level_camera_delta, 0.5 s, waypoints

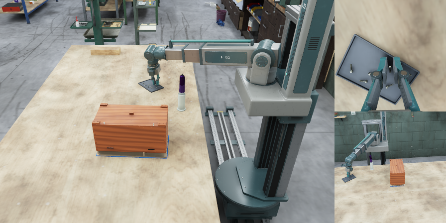R -72 878 1684, 9 96 25, 94 0 -33, 11. Base. Camera 899, 0 55 84, 100 0 0

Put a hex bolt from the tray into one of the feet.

R499502500500500500495
